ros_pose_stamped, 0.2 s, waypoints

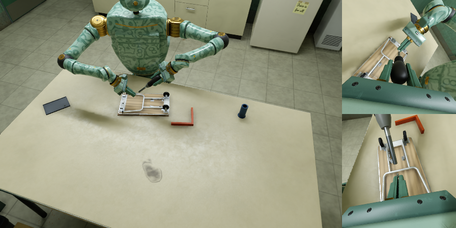R 467 -10 853, 0 67 -74, 100 -1 0, 2. L 471 124 968, 0 -74 -68, -87 -33 37, 34. Base. Camera 1473 246 1854, -65 -2 -76, -3 100 1
right_pose: {position: {x: 0.4669, y: -0.0095, z: 0.8529}, orientation: {x: -0.662, y: -0.658, z: -0.254, w: 0.252}}
right_gripper: {position: 0.0022}
left_pose: {position: {x: 0.4706, y: 0.1245, z: 0.9678}, orientation: {x: 0.791, y: -0.462, z: 0.200, w: 0.348}}
left_gripper: {position: 0.0340}
base: {forward: 0.0000, left: 0.0000, turn_left: 0.000}

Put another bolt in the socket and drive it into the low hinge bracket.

right_pose: {position: {x: 0.4669, y: -0.0095, z: 0.8530}, orientation: {x: -0.662, y: -0.658, z: -0.254, w: 0.252}}
right_gripper: {position: 0.0050}
left_pose: {position: {x: 0.4703, y: 0.1195, z: 0.9652}, orientation: {x: 0.791, y: -0.461, z: 0.201, w: 0.349}}
left_gripper: {position: 0.0242}
